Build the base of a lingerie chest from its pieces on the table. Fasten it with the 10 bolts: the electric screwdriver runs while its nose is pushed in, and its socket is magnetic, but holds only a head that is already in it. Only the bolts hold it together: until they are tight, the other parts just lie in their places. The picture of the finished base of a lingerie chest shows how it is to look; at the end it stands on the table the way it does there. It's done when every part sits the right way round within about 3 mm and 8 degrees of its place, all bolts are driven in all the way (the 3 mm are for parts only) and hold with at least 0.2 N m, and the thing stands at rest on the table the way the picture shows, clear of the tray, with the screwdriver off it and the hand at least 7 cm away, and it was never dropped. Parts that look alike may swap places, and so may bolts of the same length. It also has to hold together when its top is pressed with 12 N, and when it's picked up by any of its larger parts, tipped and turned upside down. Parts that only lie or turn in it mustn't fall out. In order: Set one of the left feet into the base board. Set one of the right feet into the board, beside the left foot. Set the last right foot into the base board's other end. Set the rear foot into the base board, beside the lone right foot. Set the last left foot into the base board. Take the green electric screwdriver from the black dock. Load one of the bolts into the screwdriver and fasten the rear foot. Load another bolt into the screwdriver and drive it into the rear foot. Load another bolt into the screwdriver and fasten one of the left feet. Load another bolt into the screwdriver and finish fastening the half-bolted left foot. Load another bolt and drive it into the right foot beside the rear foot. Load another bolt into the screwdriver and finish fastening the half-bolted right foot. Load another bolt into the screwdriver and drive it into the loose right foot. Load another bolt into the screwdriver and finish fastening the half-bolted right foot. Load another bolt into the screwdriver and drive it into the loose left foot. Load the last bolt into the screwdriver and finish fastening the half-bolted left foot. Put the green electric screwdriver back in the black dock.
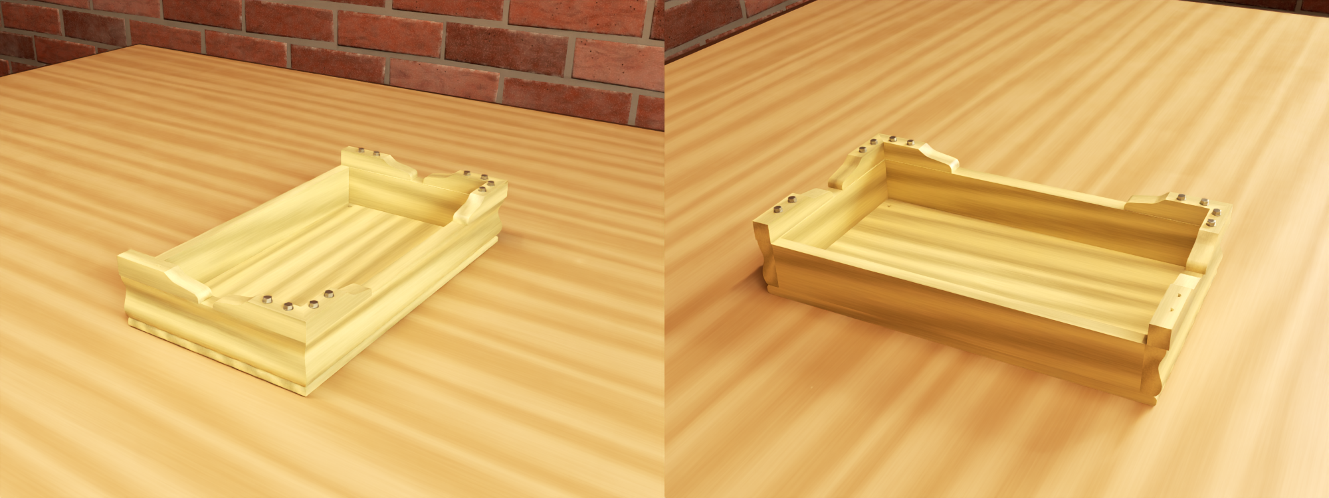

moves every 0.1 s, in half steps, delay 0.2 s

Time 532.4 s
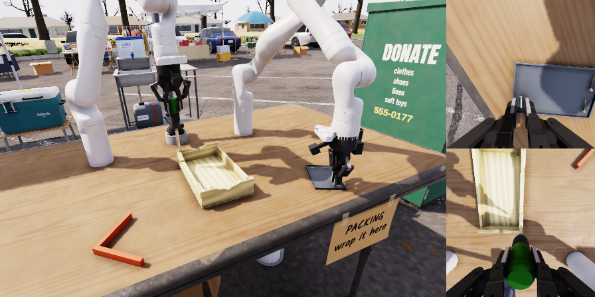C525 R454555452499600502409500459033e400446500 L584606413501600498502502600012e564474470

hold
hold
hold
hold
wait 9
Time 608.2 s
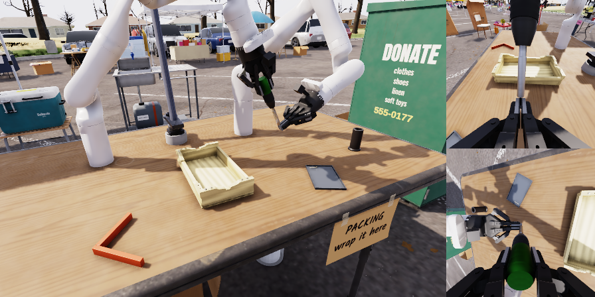C525 R531539444538590520418543462033e439463477 L548574452421550465458498591002e585465507

R500498500
hold
hold
hold
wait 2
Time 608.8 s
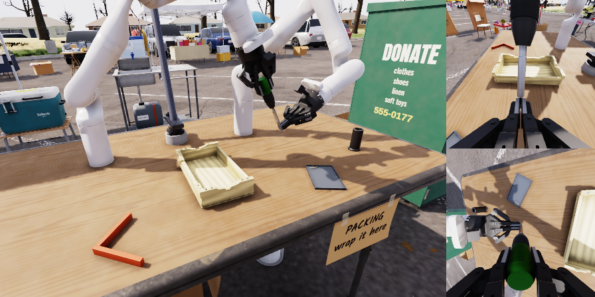C525 R531539444538590520418543463033e439463477 L548573452421550465458498591002e585465507

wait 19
L500500500500500500514
L500500500500500500503
hold
R496498499 L502500501
R492498498 L506498502
R482498491e497498503 L512496503502500499500
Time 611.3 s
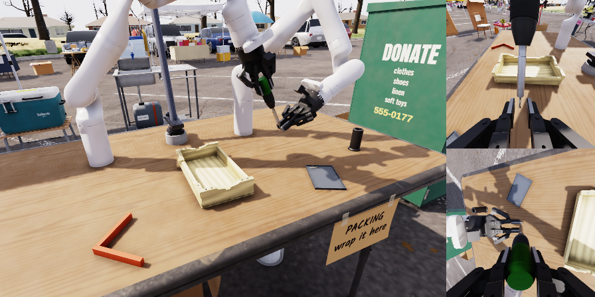C525 R531539444538590520418543463033e439463477 L548574452421550465458498591012e585465507

R472500481499500504500 L517494505509496498500
R456504466498500508500 L520498504519490499500
R443506454497500512500 L521506500529486500500
R430510440494500513500 L520512497538480499500e465488465
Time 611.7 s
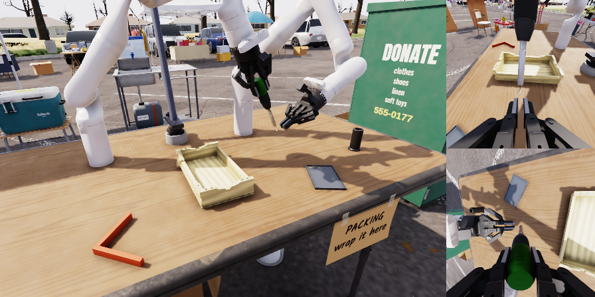C525 R526540441537591520417542462033e438462478 L551573453422552465456494590008e584464507

R425512436493500517500 L518516495542474498500e447484445
R424514434492500519500 L517518492545472497500e439486438
R424514434492500519500 L517520492545470497500
R426512434492500519500 L517518491541470495500e453492461
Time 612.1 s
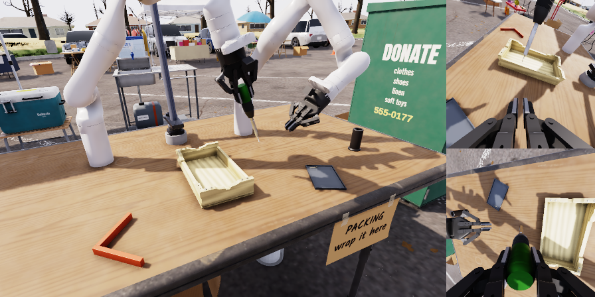C525 R514542431529594516414533461033e436460474 L554575453426559468445473579008e578462501

R427512437492500519500 L517518492539470495500
R429512437492500519500 L515516492539470495505e456494466
R430514440495500517500 L515516492537468494500e456496466
R434512441493500517500 L513516491535466494503
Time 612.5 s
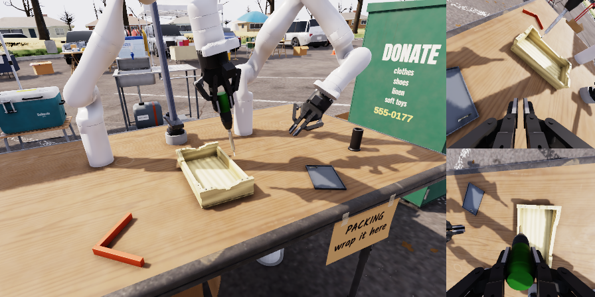C525 R498545416516598511411519459033e437461470 L558579451433570473430453554008e568460491

R441516445494502515500e513512483 L514518494535464494500e458500467
R452518457494500513500 L516518494533464493500
R462522466497500510500 L515518492531464493500e456504466
R475520478498500506500 L517518492532462491500
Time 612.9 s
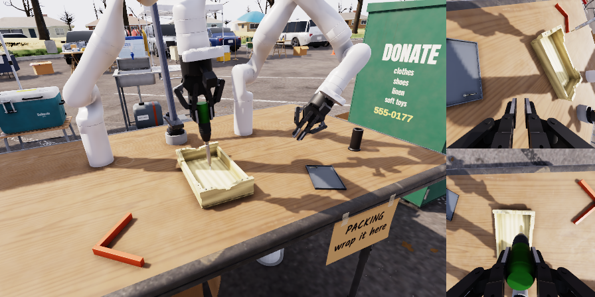C525 R483548403503600506409505459033e438462465 L561582449443579478418445516011e560460484

R485520487499500504500 L514518494532460491500e452506465
R495516496 L516518494530460490500
R498514499 L515518492528458490500e455508468
R500508500 L517518492526458489500
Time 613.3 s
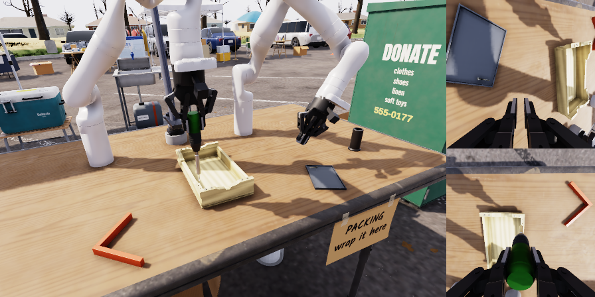C525 R478553398499600504409501459033e440464463 L565586447453587483416450479011e551461477

R500504500 L515518492526458489500
L517518492524456488500
L517518492523454486500
L517518492521454485500
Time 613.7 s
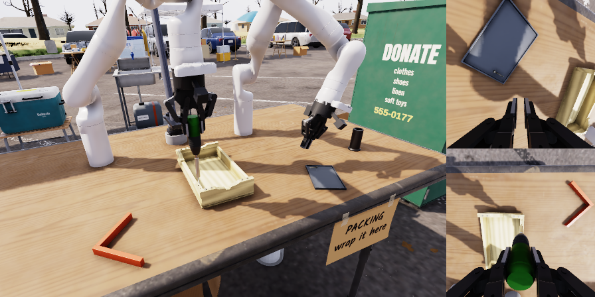C525 R478555398499600504409501459033e441465463 L568590445464593488425464445011e543463471

L513518491519456487500e450516471
L517518492517454484500
L517518492515454484500
L517516492515454484500
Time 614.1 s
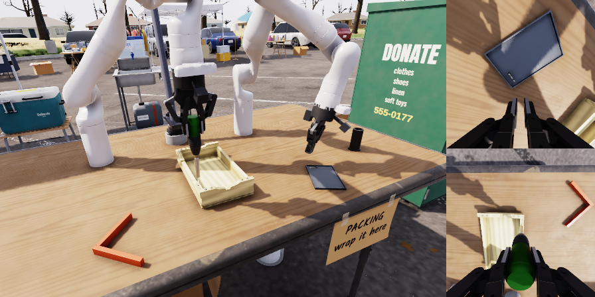C525 R478555398499600504409501459033e441465463 L572594443477597492446480419011e534466465

L516520494513454483500
L515522492511458484500
L512526495508468488500
L507526496505480491500e476528476
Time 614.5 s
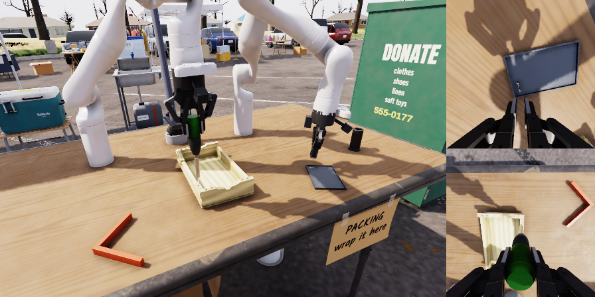C525 R478555398499600504409501459033e441465463 L576598442490599497475494403011e524470460

L504528499502490494500
L502524501501496498500
L500516500
L498510499
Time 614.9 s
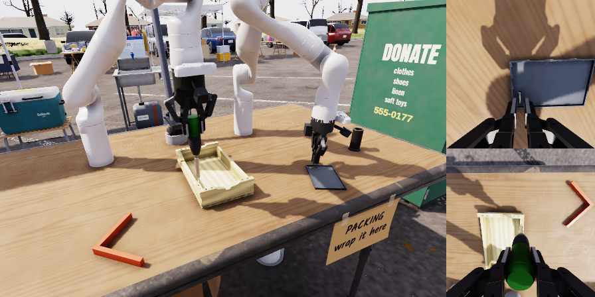C525 R478555398499600504409501459033e441465463 L577604441496600499488498401011e519476455

hold
hold
hold
hold
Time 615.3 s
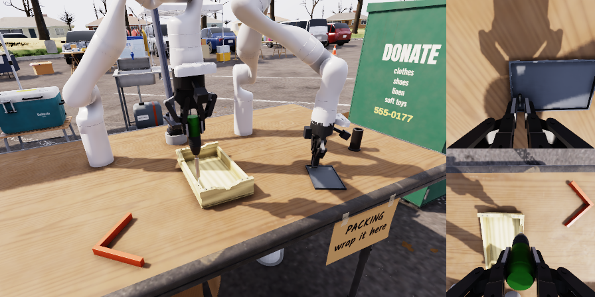C525 R478555398499600504409501459033e441465463 L577606441496600499488498401011e520477453

hold
hold
hold
hold
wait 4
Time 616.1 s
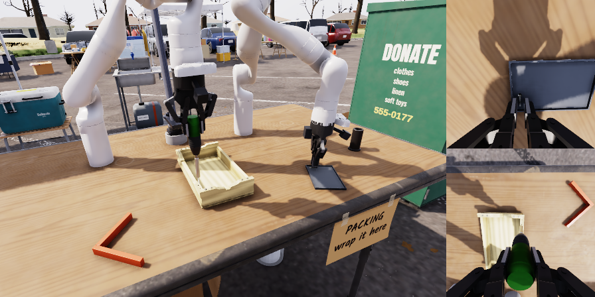C525 R478555398499600504409501459033e441465463 L577606441496600499488498401011e520477454

hold
hold
hold
hold
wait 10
